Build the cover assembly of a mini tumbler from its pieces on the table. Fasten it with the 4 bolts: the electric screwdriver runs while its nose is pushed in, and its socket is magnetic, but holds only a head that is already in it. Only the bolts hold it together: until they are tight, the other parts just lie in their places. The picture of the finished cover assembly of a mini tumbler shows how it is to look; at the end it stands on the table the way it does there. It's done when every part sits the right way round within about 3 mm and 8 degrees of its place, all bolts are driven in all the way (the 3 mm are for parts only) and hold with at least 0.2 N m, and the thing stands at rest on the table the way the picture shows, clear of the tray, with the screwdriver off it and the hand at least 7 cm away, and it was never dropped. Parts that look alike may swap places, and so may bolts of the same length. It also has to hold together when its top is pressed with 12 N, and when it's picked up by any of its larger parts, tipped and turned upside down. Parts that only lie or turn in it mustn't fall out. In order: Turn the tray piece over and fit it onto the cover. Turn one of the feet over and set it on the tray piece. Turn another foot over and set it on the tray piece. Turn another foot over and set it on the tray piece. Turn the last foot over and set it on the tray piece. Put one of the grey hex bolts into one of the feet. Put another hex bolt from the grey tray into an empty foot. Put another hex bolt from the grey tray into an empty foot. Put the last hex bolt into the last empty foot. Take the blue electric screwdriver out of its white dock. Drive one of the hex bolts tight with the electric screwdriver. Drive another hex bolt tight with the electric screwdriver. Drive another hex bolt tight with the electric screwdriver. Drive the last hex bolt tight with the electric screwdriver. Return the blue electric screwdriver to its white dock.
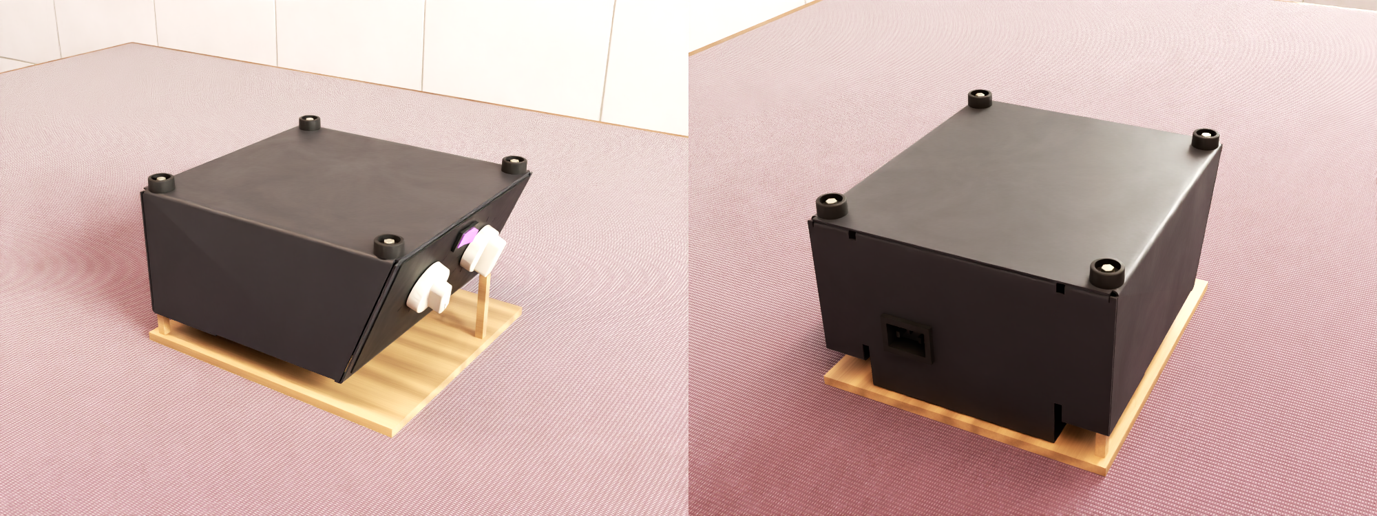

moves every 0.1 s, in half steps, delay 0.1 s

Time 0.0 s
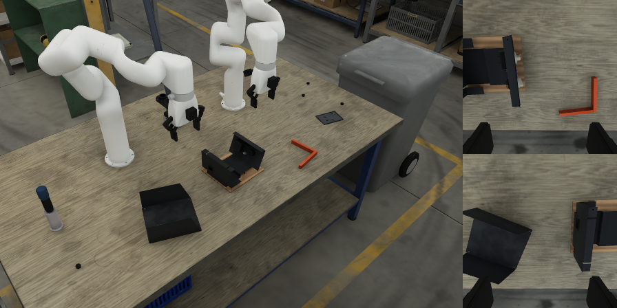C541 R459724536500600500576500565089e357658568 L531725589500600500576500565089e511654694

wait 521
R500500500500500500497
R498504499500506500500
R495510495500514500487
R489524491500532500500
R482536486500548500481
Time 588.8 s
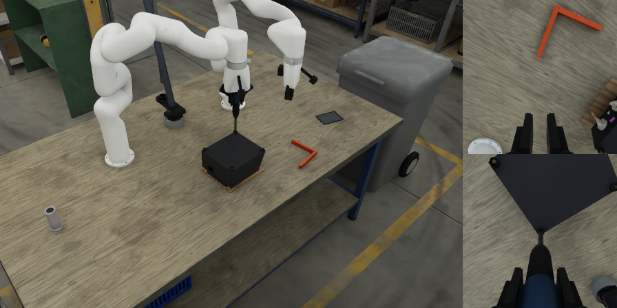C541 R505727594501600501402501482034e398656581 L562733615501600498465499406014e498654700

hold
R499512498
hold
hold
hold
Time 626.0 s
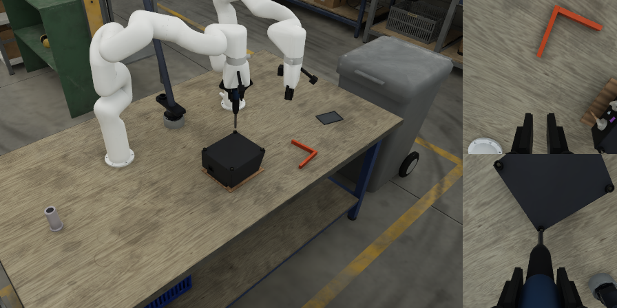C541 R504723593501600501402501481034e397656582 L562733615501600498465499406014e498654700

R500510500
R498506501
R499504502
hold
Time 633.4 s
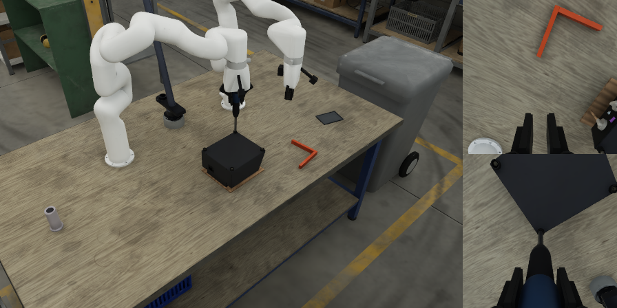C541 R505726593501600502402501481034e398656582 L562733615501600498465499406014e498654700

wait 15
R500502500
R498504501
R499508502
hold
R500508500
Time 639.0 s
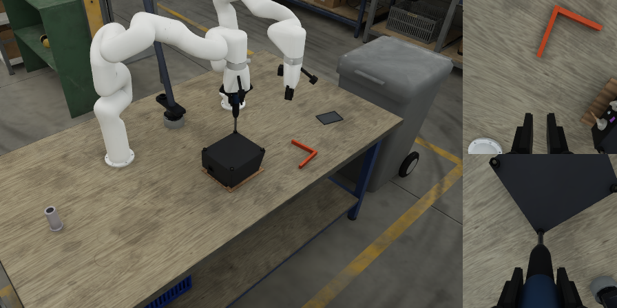C541 R505727593501600502402501481034e398656582 L562733615501600498465499406014e498654700

hold
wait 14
R502510499
hold
hold
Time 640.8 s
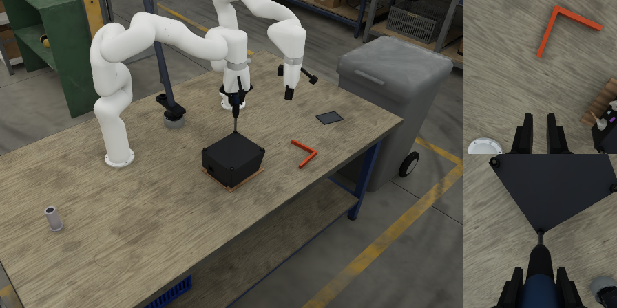C541 R505727593500600502402501481034e399656581 L562733615501600498465499406014e498654700

hold
R500510500
hold
R498510501
R496510501
R496510499
R497510497
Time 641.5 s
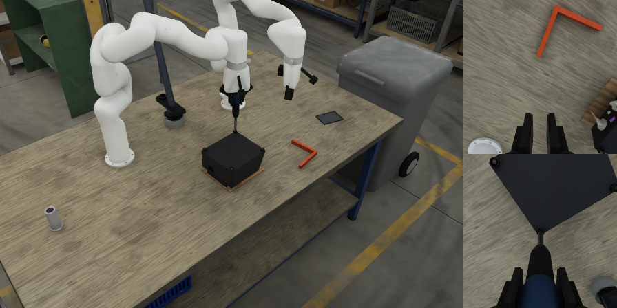C541 R504727593501600501402501481034e398656582 L562733615501600498465499406014e498654700

R499510496
R501510496
R501512496
R503512497
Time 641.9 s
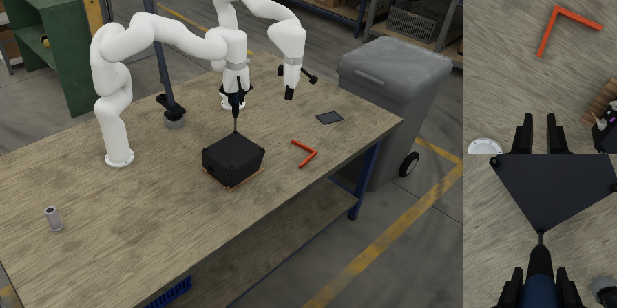C541 R505727593501600502402501481034e398656582 L562733615501600498465499406014e498654700

hold
R502510499
hold
R498510499
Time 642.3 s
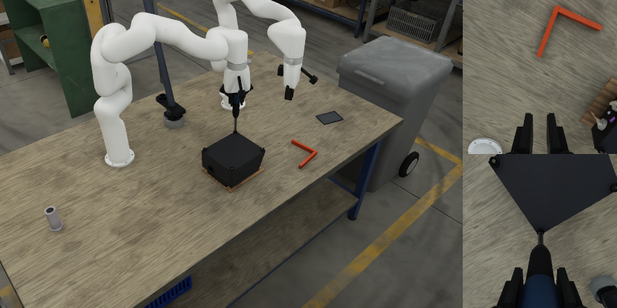C541 R505727593500600502402501481034e399656581 L562733615501600498465499406014e498654700

hold
hold
hold
hold
hold
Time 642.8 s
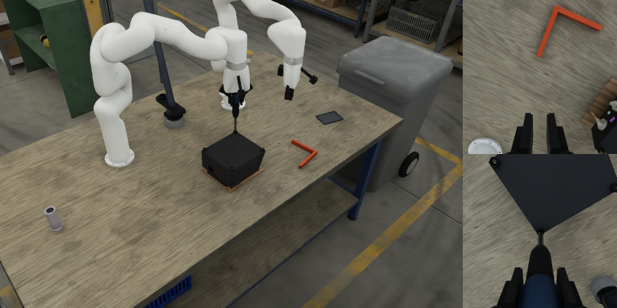C541 R505727593501600502402501481034e398656582 L562733615501600498465499406014e498654700

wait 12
R501510498
hold
R503510497
hold
R502510499
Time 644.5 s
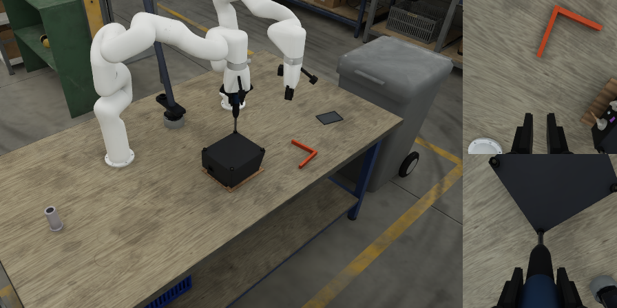C541 R505727593500600502402500481034e399656581 L562733615501600498465499406014e498654700

R500510500
R498510501
R496510501
hold
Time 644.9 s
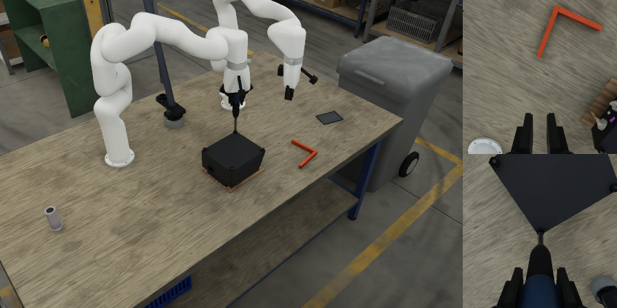C541 R505727593501600501402501481034e398656582 L562733615501600498465499406014e498654700

R497510497
hold
R498510494
R500510494
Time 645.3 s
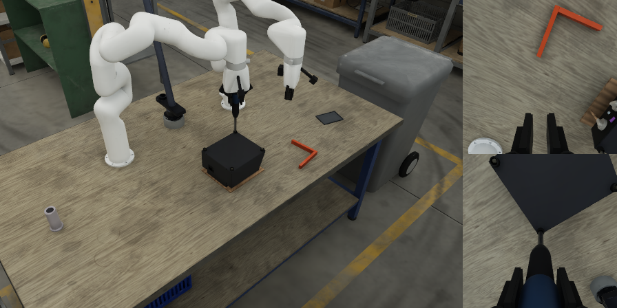C541 R504727593501600502402502481034e398656582 L562733615501600498465499406014e498654700

R502510493
R503512495
R503510497
hold
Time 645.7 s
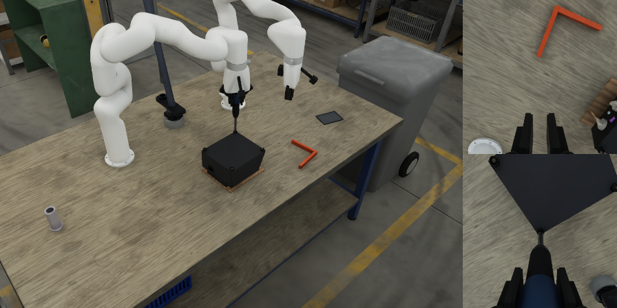C541 R505727593500600503402501481034e399656581 L562733615501600498465499406014e498654700

R499510498
hold
R499510496
hold
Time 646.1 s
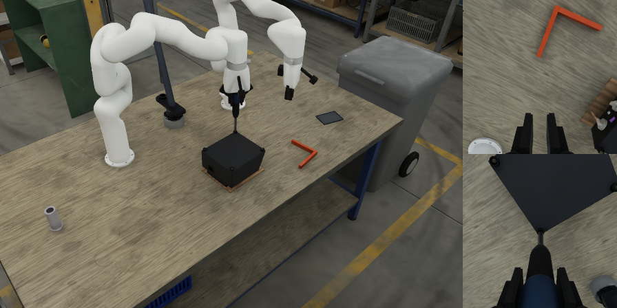C541 R505727593501600502402501481034e398656581 L562733615501600498465499406014e498654700

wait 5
R499506496
R499500496
R501488496
R501474498
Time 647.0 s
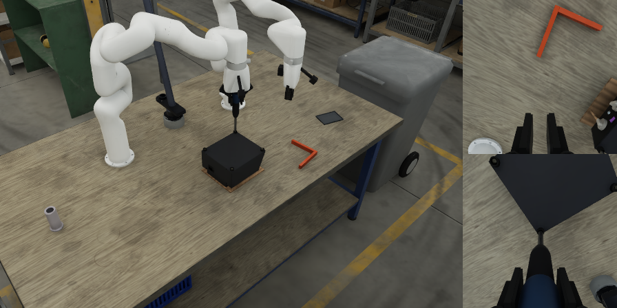C541 R505726593501600502402501481034e398656582 L562733615501600498465499406014e498654700

R502464499
R504462507
R502476506
R501490502
